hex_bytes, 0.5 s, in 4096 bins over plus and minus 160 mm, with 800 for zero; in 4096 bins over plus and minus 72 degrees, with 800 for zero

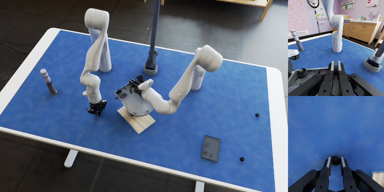R -267 1279 800, 0 100 0, 81 0 58, 22. L -47 1086 886, -56 31 77, 81 0 59, 7. Camera 1309, 1 81 59, 100 -2 0

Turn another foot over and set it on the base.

7FA8027DD800800800FE98157FA7FA800800800D0F
